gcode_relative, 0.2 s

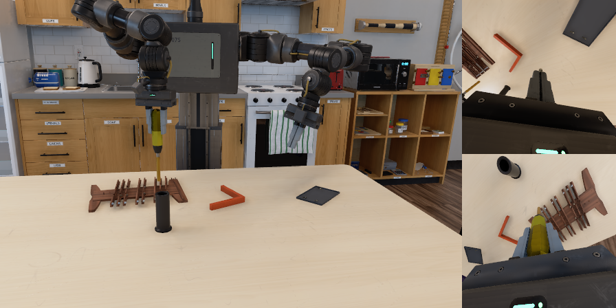R 539 -59 255, 0 1 -100, -17 -99 -1, 29. L 453 361 199, 9 -33 -94, 49 84 -24, 2. Base. Camera 1677 187 503, -96 -2 -27, -3 100 2

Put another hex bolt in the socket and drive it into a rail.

T1 G91 G1 X0.0 Y0.0 Z0.0 A0.0 B0.0 C0.0 S0.0
T2 G91 G1 X5.1 Y-23.0 Z16.2 A-1.1 B-6.1 C-12.3 S0.2
